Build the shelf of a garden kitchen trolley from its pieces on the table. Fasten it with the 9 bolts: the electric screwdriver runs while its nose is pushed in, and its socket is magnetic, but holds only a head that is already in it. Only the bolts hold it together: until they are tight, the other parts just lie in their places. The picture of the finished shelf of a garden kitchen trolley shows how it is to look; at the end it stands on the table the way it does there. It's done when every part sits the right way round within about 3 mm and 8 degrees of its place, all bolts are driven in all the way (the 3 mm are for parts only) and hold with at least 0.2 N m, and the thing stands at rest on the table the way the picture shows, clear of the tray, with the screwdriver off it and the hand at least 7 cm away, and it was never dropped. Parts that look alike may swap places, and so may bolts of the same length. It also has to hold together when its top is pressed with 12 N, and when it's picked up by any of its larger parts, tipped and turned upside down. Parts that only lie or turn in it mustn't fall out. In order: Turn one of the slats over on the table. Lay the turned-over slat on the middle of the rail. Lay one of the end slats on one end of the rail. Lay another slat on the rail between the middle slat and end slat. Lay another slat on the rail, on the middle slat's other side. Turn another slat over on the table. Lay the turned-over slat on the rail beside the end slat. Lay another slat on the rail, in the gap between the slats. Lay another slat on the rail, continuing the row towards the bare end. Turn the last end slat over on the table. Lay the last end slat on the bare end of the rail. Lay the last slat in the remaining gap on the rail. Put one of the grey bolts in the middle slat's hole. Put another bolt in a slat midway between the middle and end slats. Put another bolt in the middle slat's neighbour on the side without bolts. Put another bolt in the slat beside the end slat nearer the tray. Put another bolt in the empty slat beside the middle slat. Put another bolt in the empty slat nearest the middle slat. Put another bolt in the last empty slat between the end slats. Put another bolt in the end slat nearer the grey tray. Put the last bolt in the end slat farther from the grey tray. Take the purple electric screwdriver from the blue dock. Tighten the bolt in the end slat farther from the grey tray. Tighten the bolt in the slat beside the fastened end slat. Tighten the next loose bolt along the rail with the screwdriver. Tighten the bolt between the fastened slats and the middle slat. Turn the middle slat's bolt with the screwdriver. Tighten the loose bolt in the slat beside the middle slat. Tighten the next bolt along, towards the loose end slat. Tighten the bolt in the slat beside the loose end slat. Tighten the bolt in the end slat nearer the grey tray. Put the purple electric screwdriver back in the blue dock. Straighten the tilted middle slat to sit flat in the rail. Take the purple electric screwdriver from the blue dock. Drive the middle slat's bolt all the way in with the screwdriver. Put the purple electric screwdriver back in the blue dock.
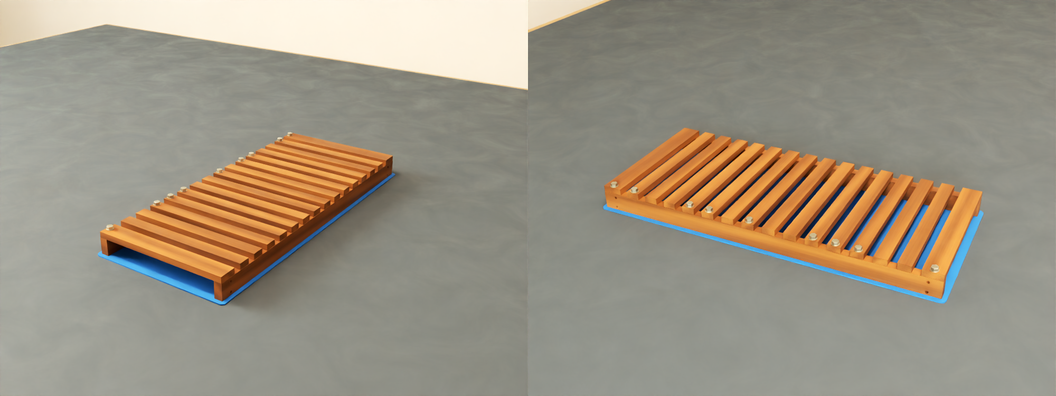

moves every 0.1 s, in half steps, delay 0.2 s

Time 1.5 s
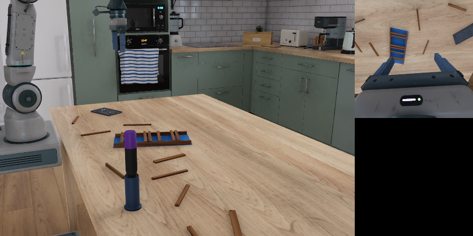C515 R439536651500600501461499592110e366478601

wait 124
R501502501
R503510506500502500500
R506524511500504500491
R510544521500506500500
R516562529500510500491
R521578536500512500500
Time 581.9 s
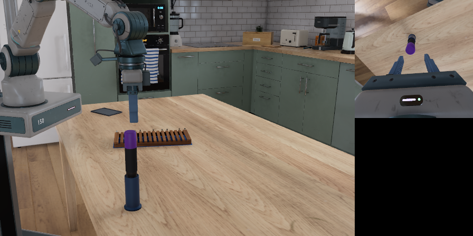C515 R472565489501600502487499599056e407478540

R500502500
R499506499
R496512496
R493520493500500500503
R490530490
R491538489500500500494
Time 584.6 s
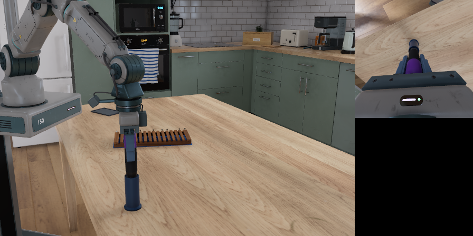C515 R469591486501600501487499599032e411488533

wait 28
R500492500
R501484501
R503464500
R501444499
R500428500
R499416501
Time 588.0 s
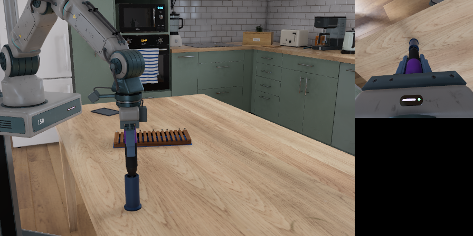C515 R470585486501600501487499599032e409485535

R500416508500498500500
R503422517500496503500
R507438537500492503500
R510454559499486504500
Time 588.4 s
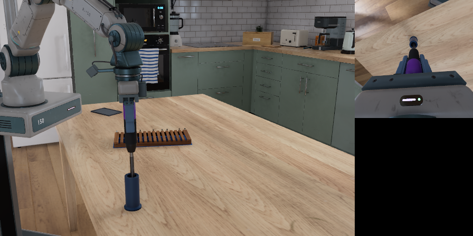C515 R470568487501600501486499599032e406478539

R511472582499480504500
R512484597499478507500
R514492604499476507500
R517494610499476507500
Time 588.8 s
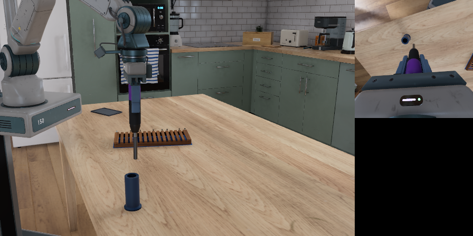C515 R472562503497600500473499596032e406471548

R517494610497474506500
R515494606497474506500
R515496606497472506500
R518496606496472507500
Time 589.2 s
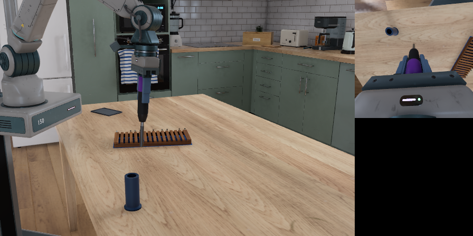C515 R476561526493600497455499589032e407466558

R520496607496472507500e512494536
R520498601496470507500
R518500600496470507500
R517502604494470506500
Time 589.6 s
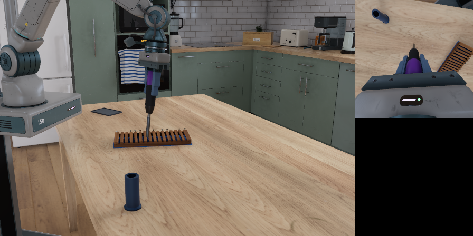C515 R480561548489599492437499578032e409464567

R518506608494470506500
R518508606494468506500
R520512604494468506500
R518514603493470504500
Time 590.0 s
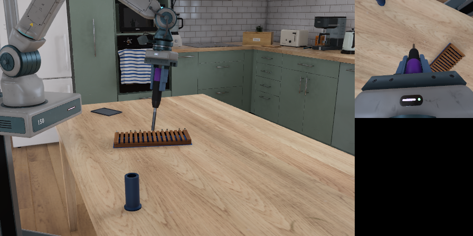C515 R484562570487598485421499562032e414464576

R517518604493470502500
R515520603493470502500
R515522603493470504500
R517524601493472504500
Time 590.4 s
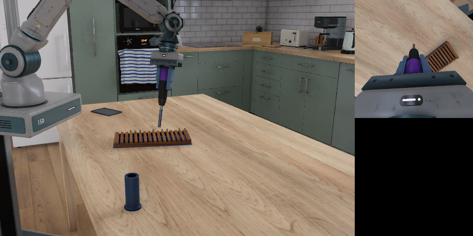C515 R488566592489597477410500543032e420468586

R517526599493472502500
R515526597493472502500
R517524599493472502500
R518526600494472500500
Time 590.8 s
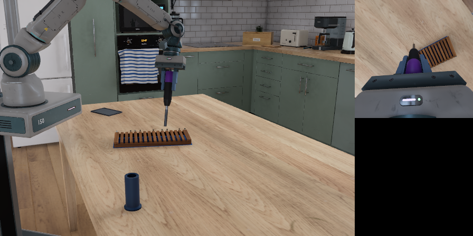C515 R491572613492595470403499523032e427474597

R514526602493474499500
R511526602493476499500
R511526602494476500500
R512528597494478500500
